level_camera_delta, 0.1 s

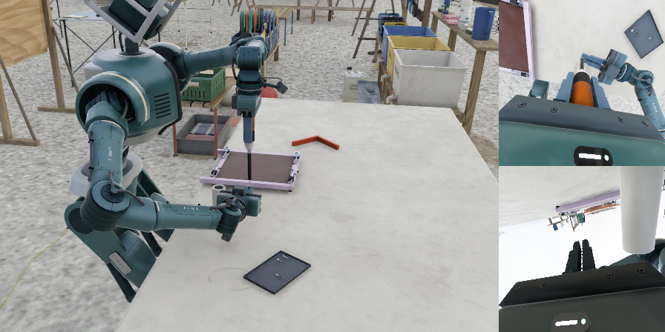R 1 639 1253, 25 14 96, -97 0 25, 4. L 4 475 1262, 0 100 0, -16 0 -99, 30. Base. Camera 738, 0 41 91, 100 -1 0

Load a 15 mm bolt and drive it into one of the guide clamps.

R498499494500500500503 L500495501500500500470
